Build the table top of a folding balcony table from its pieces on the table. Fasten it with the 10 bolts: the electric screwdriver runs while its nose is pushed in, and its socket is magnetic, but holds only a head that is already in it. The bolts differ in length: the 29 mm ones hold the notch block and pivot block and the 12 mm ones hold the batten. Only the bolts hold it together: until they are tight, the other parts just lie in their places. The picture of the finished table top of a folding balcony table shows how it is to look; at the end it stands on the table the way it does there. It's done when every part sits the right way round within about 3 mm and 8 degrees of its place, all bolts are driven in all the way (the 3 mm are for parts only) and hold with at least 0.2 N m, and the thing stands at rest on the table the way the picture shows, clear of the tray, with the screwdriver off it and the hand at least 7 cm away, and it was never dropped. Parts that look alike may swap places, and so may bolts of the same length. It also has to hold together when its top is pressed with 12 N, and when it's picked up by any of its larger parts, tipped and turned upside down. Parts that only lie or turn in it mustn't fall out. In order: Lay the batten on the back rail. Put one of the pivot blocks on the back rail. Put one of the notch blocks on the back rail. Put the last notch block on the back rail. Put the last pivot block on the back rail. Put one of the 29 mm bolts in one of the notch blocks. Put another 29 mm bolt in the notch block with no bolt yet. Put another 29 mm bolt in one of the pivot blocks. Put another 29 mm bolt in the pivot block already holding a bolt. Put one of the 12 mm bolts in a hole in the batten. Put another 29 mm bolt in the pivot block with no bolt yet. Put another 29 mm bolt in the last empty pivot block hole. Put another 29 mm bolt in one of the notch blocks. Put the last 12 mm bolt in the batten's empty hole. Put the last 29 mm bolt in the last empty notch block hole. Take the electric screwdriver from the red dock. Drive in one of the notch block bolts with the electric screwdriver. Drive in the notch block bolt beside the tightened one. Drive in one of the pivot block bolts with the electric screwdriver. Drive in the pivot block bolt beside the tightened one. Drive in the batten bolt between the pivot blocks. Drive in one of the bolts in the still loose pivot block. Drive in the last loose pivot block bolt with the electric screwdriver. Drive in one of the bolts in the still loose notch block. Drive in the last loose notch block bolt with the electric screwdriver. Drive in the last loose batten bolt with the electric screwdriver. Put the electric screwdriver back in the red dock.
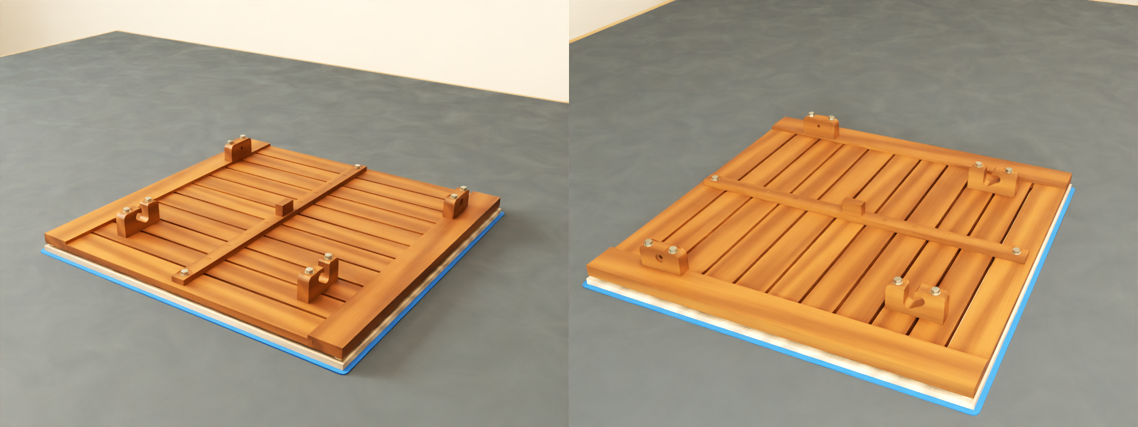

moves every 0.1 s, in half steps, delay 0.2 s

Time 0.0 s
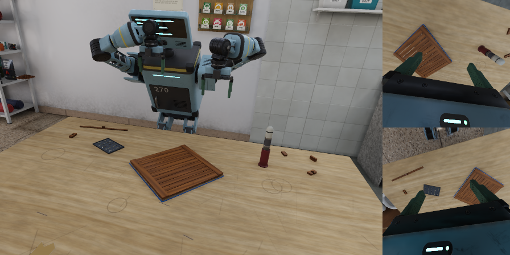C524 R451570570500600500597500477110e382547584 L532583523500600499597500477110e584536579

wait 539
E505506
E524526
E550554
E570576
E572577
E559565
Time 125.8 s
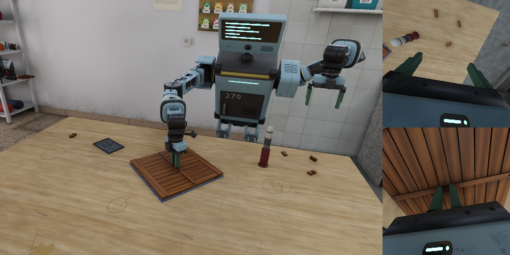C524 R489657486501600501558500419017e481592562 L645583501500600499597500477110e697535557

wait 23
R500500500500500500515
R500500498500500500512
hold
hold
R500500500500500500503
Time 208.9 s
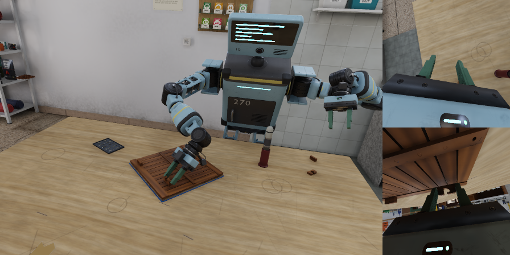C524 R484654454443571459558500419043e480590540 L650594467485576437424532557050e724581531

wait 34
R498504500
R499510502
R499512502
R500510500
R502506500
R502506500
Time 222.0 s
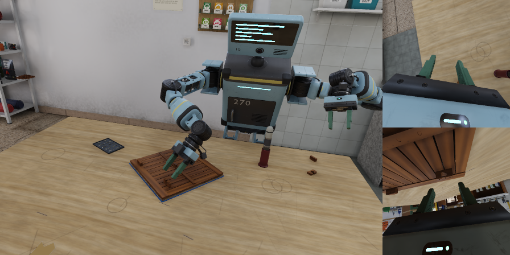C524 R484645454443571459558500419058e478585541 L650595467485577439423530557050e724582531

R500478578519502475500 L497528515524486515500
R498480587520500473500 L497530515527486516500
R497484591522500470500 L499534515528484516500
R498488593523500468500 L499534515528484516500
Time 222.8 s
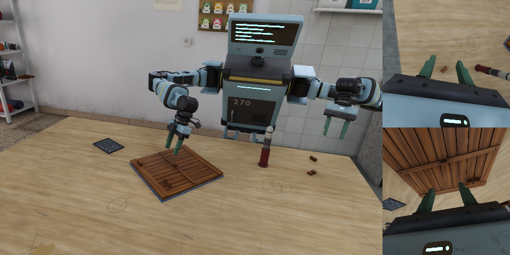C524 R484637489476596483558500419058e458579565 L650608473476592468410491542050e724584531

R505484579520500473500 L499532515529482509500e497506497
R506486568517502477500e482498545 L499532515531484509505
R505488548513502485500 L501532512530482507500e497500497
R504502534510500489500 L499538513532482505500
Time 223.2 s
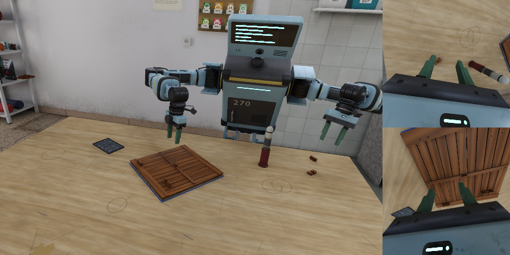C524 R485633505494600495558499419058e453577575 L649614476472594483407477529050e723586530

R504496516 L498528511530482505500
L498534517532482505500
R500500502502500500500 L498530517530482503500
L500532516531484501503
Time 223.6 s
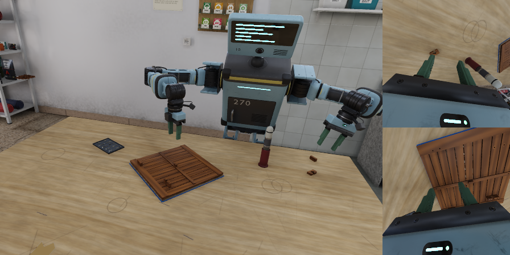C524 R486633511500600500558500419058e452577580 L649623479468595504406468506055e722588529

L499530515531484499500
L497528515531482499500
L499526515533482498500
L501528514532484496503
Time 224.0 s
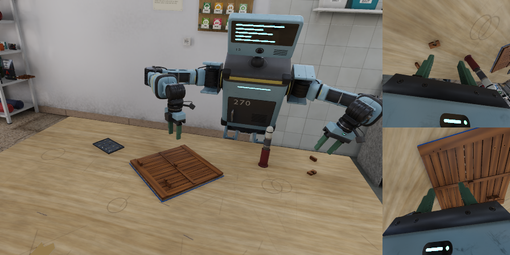C524 R486633511501600500558500419058e452577580 L649629482466592520406468489058e721590527

L501532514532484494500
L501532514532484494500
L501530514532486494500
L503530512531486493500
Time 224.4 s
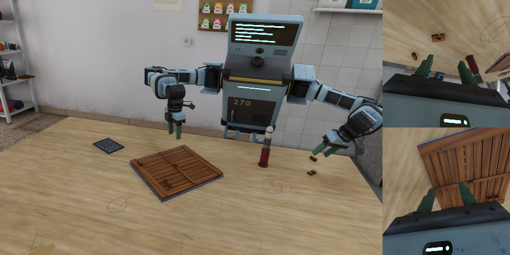C524 R486633511500600500558500419058e452577580 L649637486465585539408477468061e718594524

L501528512531486491500
L501526512531486491500e485510487
L501526512527490493500
L500526510521492495500
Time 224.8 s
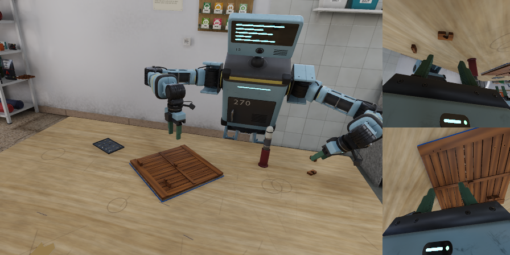C524 R486633511500600500558500419058e452577580 L650643489465576555411492454061e714598521

L499526506513494495500
L500522502
L500516500
hold
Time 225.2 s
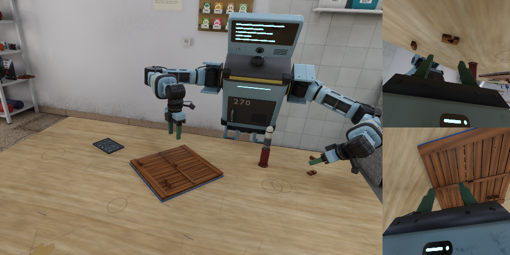C524 R486633511500600500558500419058e452577580 L650648490464571561414500450061e712600520

hold
hold
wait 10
L500506500
L500514500
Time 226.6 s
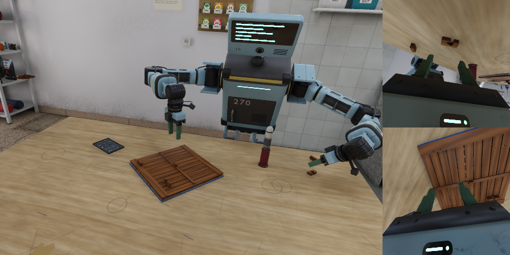C524 R486633511500600500558500419058e452577580 L650649490465571561413500450061e712601520

L500524500502500501503
L500536500
L500540498500500500492
L500536498
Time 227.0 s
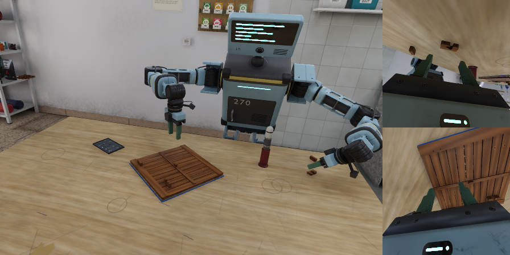C524 R486633511500600500558500419058e452577580 L650654490464570562413500450064e711603520

L500528500500500500492
L500518498
L500510498
hold
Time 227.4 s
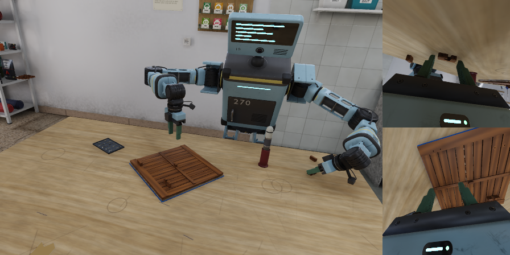C524 R486633511500600500558500419058e452577580 L650660490464570562413500450054e710605520

hold
L500500500500500500480
hold
hold
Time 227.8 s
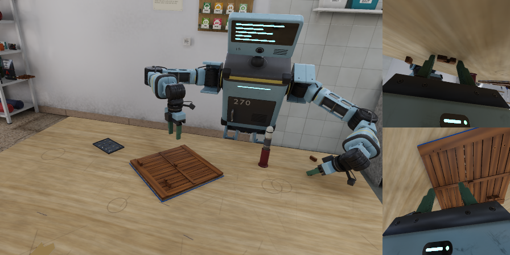C524 R486633511500600500558500419058e452577580 L650661490464570562413500450047e710606519

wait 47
L500492500
L500478500
L500460500
L500444500e510474500
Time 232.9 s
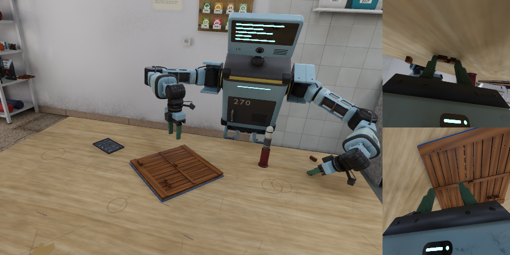C524 R486633511500600500558500419058e452577580 L650660490464570562413500450043e710605520

L499434502
L499434502
L500444502
L502454500
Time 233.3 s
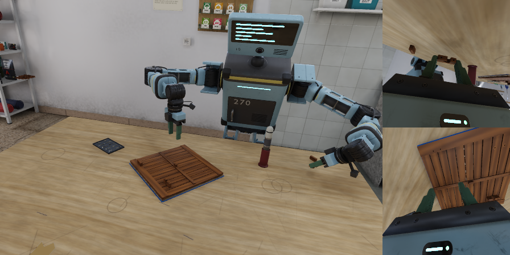C524 R486633511500600500558500419058e452577580 L650648490464570561414500450043e712600520

L501468498
L500482498
L500494500
L500498500
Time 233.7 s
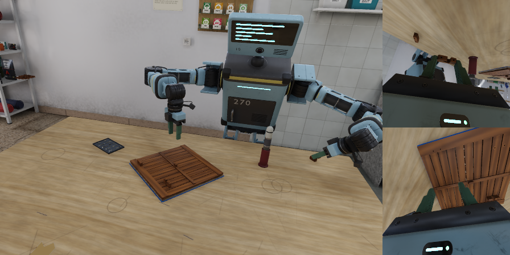C524 R486633511500600500558500419058e452577580 L650639490464570562414500450043e713598520

hold
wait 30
B500497500
B500490500
B499482500
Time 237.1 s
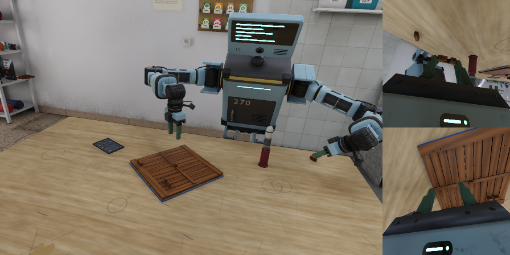C524 R486633511500600500558500419058e451577580 L650638490464570562413500450043e712598520

B499476500
B499476500
B500480500
B500489500
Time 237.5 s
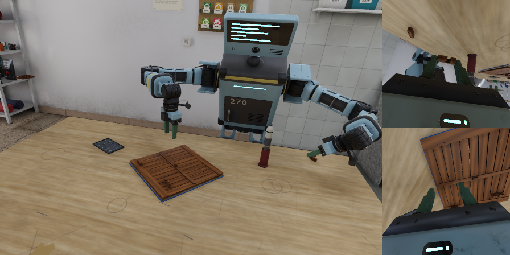C524 R478633513500600500558500419058e443577583 L642638492464570562414500450043e704598522

hold
hold
hold
hold
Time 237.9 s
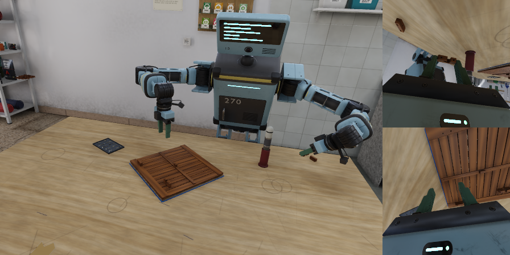C524 R474633514501600500558500419058e440577583 L638638493464570562413500450043e701598523

hold
hold
hold
hold
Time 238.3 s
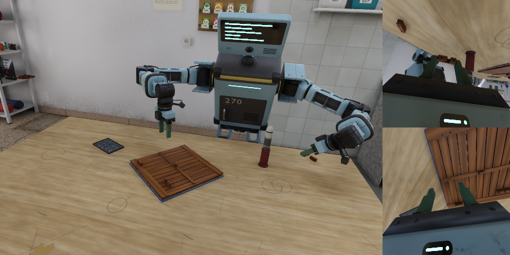C524 R474633514500600500558500419058e440577583 L638638493464570562413500450043e701598523

hold
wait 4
L496494499497498497500
L491484498492494494500
L483472496487488489500
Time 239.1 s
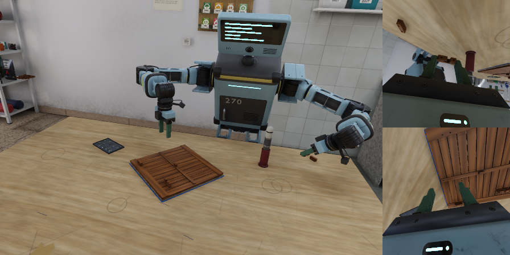C524 R474633514500600500558500419058e440577583 L638638493464570562414500450043e701597523

L474462494482484484500
L470454493478484478500
L470448493478482478500
L468446493477480481500
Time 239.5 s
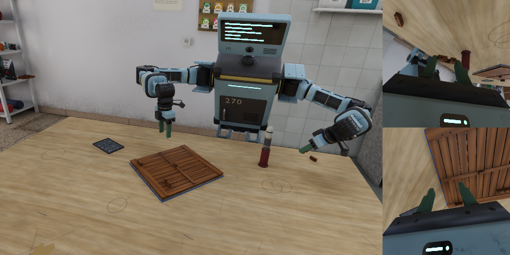C524 R474633514500600500558500419058e440577583 L634633492466578552418502443043e702595523

L468446493475480481500
L467448491473482482500
L467450491473482484500
L467450489472482486500e480466478
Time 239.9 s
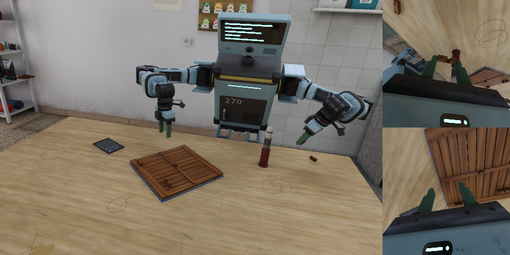C524 R474633514500600500558500419058e440577583 L627619490474592529429502430043e699588519

L468450487471482489500
L471450489469484491500
L471452489468484493500
L471456489466486494500
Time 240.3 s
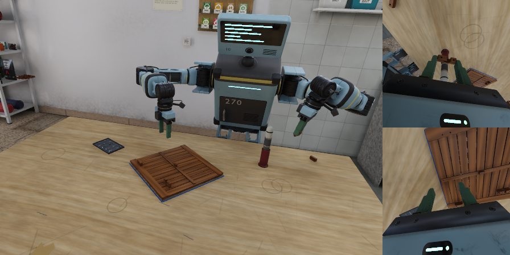C524 R474633514500600500558500419058e440578583 L619608488481598505439493421043e694581514

L469456489466486496500
L467458489465488498500
L466462488463490501500
L465464490464492503500
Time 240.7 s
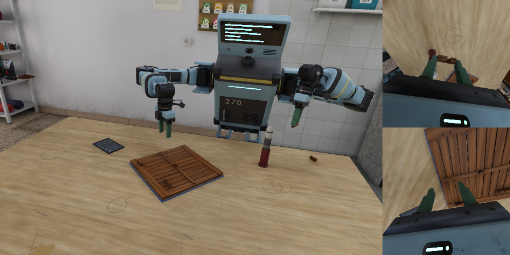C524 R474633514500600500558500419058e440578583 L613598486486597478447474419043e688575510

L465468492464494505500
L465470490465496506500
L465470490465498508500
L465474490464502511500
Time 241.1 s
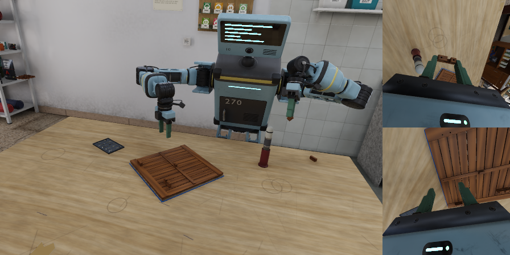C524 R474633514500600500558500419058e440578583 L606591484486588455452454425043e684572508

L463480492464506511500
L466488494466508512500
L466492494468510514500
L466492494469512516500
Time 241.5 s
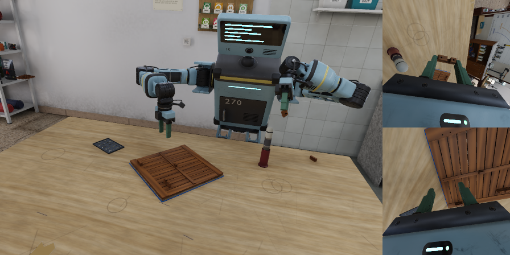C524 R474633514500600500558500419058e440578583 L597585482479569431456430444043e680572505

L464492496469514516500e504516501
L463494499470518513500
L461494499472520513500
L461494501475524514500
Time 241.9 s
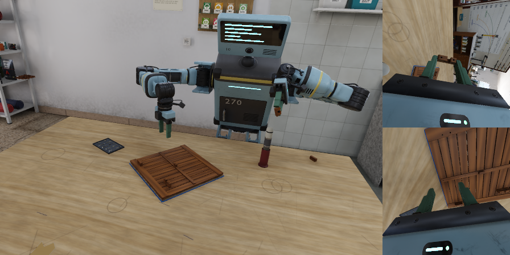C524 R474633514500600500558500419058e440578583 L590584481467550420460416463043e680575505

L463494501475526514500
L464494503476528512500
L460496504478530511500
L460496504482530511500
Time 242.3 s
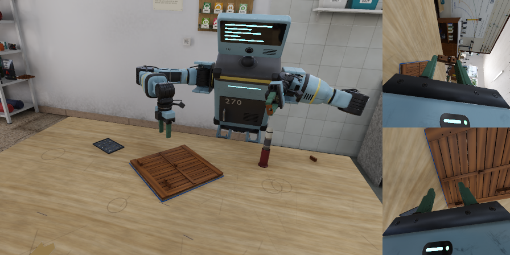C524 R474633514500600500558500419058e440578583 L581582481446528420466407491043e683583507

L460494504483532508500
L460494505482534504500e515508511
L460498505484534502500
L460498505487536499500
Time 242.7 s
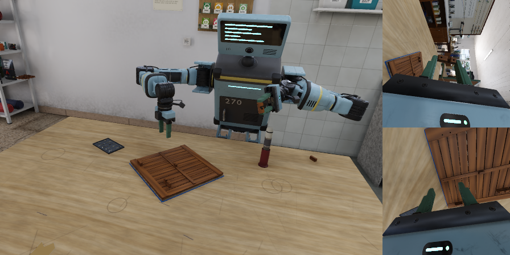C524 R474633514500600500558500419058e440578583 L572581482427513432472405512043e687587509

L462498505489536498500
L463500507489536496500
L463506507490536492500
L463514509491534488500
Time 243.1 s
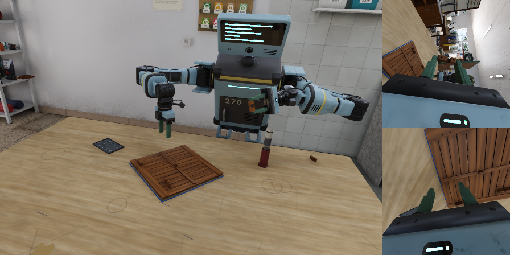C524 R474633514500600500558500419058e440578583 L563581483412508453477407528043e687586509

L465522508490532486500
L467528508491532481500
L470532505491530480500
L470534505491528478500
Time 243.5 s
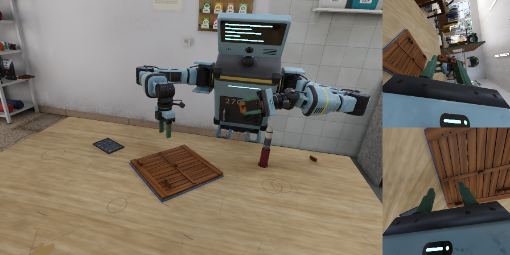C524 R474633514500600500558500419058e440578583 L556584484405512473477411539043e685579507

L468538504490526476500
L467542502487524472500
L467550502487520470500
L469556501485516471500
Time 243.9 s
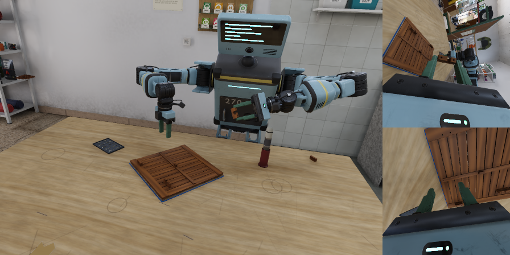C524 R474633514500600500558500419058e440578583 L548592485404529495473420553043e669551506

L471562501482514469500
L473568498482512469500
L473572498480508470500
L472576496478504470500
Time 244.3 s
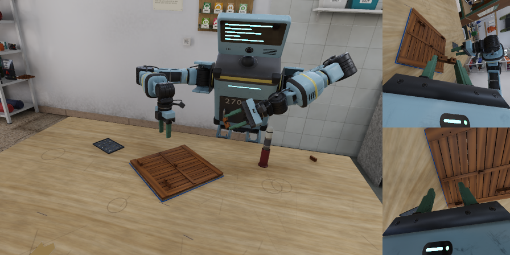C524 R474633514500600500558500419058e440578583 L542603485412547501465432564043e655541507

L472576494475502471500
L472578494472500476500
L470580493470498478500
L468578493469494481500
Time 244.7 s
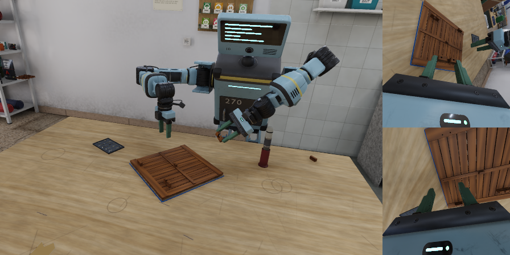C524 R474633514500600500558500419058e440578583 L535621484426567494454456577043e631538508

L467574498467492483500
L470570495468492485500
L473568490468492487500e438550498
L480562493473494490500e458558489
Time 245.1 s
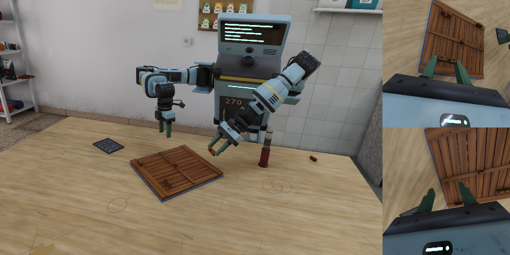C524 R474633514500600500558500419058e440578583 L529636483435573477447478582043e618543509

L486552495482494494500e476556487
L493538498491496498500
L498526500e504532489
L500512500
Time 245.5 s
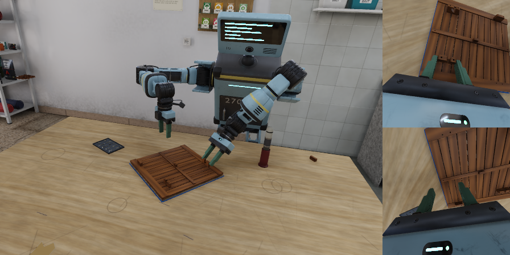C524 R474633514500600500558500419058e440577583 L524649482442571460442499582043e608554508

hold
hold
hold
hold
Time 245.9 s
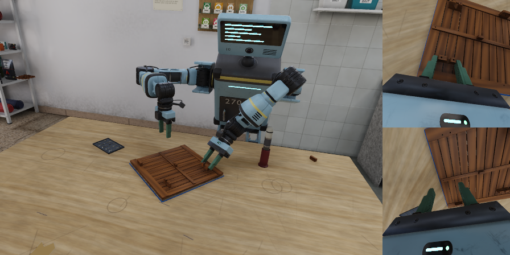C524 R474632514500600500558500419058e440578583 L523653482443571459442500581043e608558506

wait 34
L500500500500500498500
L500504500e501506496
L500508498
L499510496502502500500e508518492
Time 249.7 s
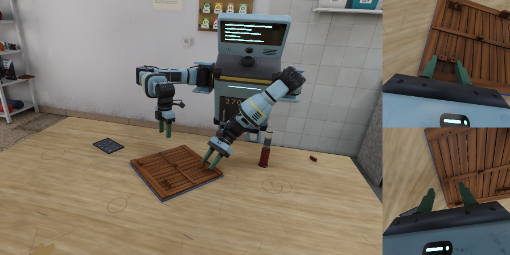C524 R474632514500600500558500419058e440577583 L523653482443571459442500581043e608559506

L500514502502502500500
L500504500e510514491
Re500494500 L498500500
L498508500e508518492
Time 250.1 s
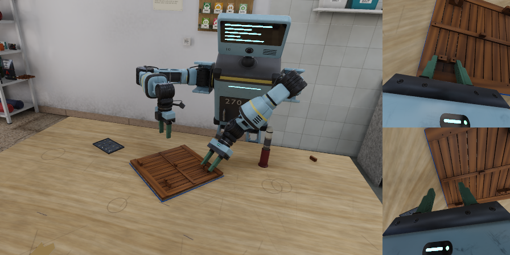C524 R474633514501600500558500419058e440578583 L523655481443572460442500582043e609562505

Re500506500
R500502498500500500500 L500502498e497498503
Re500508498
L500500500
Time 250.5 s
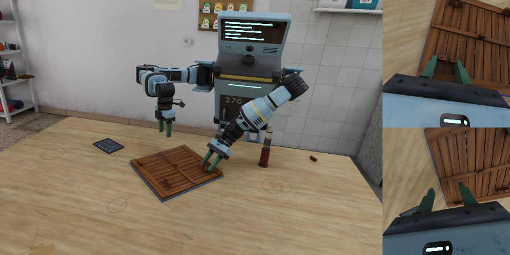C524 R474633514500600500558500419058e440576583 L523656481443572460442500582043e611564504

hold
R500506502
hold
hold
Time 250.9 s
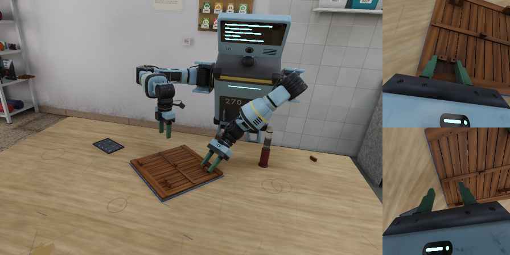C524 R474633515500600501558500419058e440577583 L523656481443572460442500582043e610564504

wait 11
L500500500500500500514
L500500500500500500512
hold
hold
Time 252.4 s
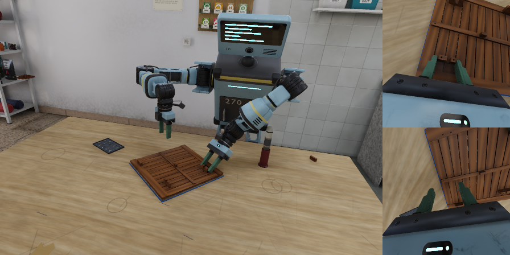C524 R474634515500600501558500419058e440577583 L523656481443572460442500582049e610564504

L500500500500500500503
hold
L500496500
L500486500e508492498
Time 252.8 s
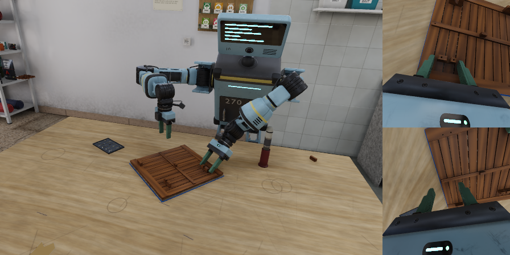C524 R474634515500600501558500419058e440577583 L523656481443572460442500582058e610564504

L500472500e514486497
Re500504500 L500462500e516480498
L500462502e516482498
L500470500e516488498
